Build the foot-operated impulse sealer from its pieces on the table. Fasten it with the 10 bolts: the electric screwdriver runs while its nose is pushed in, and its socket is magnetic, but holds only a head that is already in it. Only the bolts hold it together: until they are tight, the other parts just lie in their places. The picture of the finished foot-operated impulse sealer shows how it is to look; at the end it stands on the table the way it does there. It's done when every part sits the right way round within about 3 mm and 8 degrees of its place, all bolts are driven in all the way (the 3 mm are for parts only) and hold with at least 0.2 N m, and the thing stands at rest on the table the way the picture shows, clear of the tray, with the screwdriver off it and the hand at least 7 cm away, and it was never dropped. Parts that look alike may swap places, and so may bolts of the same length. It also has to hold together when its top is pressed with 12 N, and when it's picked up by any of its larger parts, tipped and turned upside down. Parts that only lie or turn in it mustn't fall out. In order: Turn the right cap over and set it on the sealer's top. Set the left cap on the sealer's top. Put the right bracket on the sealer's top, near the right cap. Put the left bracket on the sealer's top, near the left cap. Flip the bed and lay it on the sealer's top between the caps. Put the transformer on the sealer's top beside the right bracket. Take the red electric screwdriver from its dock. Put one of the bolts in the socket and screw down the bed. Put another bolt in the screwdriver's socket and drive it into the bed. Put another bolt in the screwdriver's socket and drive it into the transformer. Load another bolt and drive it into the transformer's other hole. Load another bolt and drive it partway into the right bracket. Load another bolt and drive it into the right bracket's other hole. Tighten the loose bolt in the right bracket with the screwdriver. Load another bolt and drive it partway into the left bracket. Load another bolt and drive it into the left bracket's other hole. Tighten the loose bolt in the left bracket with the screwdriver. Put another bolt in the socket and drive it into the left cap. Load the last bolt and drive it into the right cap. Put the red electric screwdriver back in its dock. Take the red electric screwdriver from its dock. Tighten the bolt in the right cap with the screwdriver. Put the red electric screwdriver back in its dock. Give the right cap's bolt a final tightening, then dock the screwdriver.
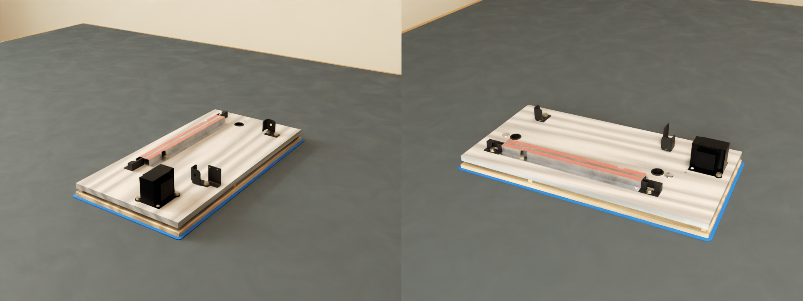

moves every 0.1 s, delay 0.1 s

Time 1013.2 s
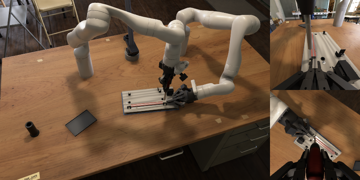C551 R539726446500600497431498427033e463633451 L546771453408539501501500600000e630664483

R470473495500513500500 L507497501
R463474493500514500500 L509494500500500499500
R458479491500515500500 L508490500500500497500
R455484490500515500500e460480511 L506489500500500495500
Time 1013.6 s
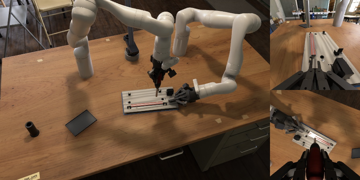C551 R525716444500600497419498442033e451625455 L549769453408540501501500600000e631663484

R453488491501515501500 L504488499499500491500
R452489491501515501500 L501489499500501487500
R451491491500515500500 L498489499500501483500
R450493490500514500500 L497491500500501481500
